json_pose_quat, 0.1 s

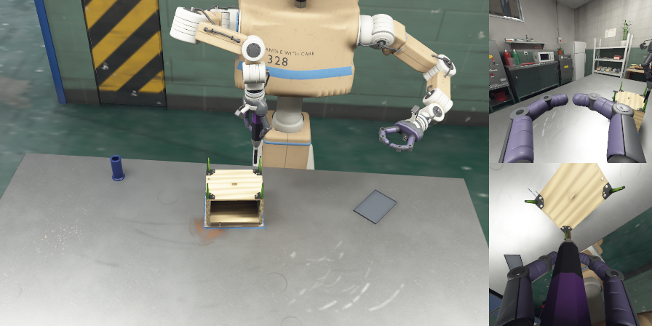R 328 -126 317, -8 6 -99, -65 -76 0, 27, tips 0 -26 146, 0 18 146. L 422 281 360, 71 -71 0, -71 -71 1, 5, tips 0 11 130, 0 -11 131. Base. Camera 1726 -138 1416, -75 -1 -66, -4 100 3
{"right": {"position": [0.328, -0.126, 0.317], "rotation": [0.016, -0.936, 0.349, 0.048], "gripper": 0.027, "thumb": [0.000, -0.026, 0.146], "index": [0.000, 0.018, 0.146]}, "left": {"position": [0.422, 0.281, 0.360], "rotation": [0.273, 0.655, -0.270, 0.651], "gripper": 0.005, "thumb": [0.000, 0.011, 0.130], "index": [0.000, -0.011, 0.131]}, "base": [0.000, 0.000, 0.000]}

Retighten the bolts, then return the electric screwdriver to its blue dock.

{"right": {"position": [0.329, -0.125, 0.318], "gripper": 0.012, "thumb": [0.000, 0.001, 0.135], "index": [0.000, -0.020, 0.124]}, "left": {"position": [0.421, 0.281, 0.360]}}
